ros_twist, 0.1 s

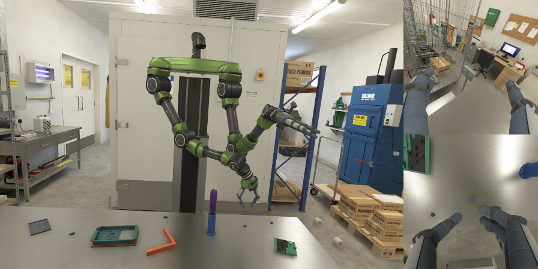R 412 315 897, 2 1 -100, -6 -100 -1, 30, tips 0 -24 145, 12 23 146, -12 23 146. L 637 465 1326, 75 60 -29, 66 -73 20, 126, tips 0 75 146, 12 -74 147, -12 -74 147. Base. Camera 1473 0 1433, -98 5 -17, 4 100 6

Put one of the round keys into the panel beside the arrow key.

right_twist: {linear: {x: 0.000, y: 0.000, z: 0.000}, angular: {x: -0.02, y: 0.03, z: -0.04}}
right_gripper: {position: 0.030}
right_thumb: {thumb_x: 0.000, thumb_y: 0.000, thumb_z: 0.000}
right_index: {index_x: 0.000, index_y: 0.000, index_z: 0.000}
right_middle: {middle_x: 0.000, middle_y: 0.000, middle_z: 0.000}
left_twist: {linear: {x: 0.000, y: 0.000, z: 0.000}, angular: {x: 0.00, y: 0.00, z: 0.00}}
left_gripper: {position: 0.126}
left_thumb: {thumb_x: 0.000, thumb_y: 0.000, thumb_z: 0.000}
left_index: {index_x: 0.000, index_y: 0.000, index_z: 0.000}
left_middle: {middle_x: 0.000, middle_y: 0.000, middle_z: 0.000}
cmd_vel: {linear: {x: 0.000, y: 0.000}, angular: {z: 0.00}}
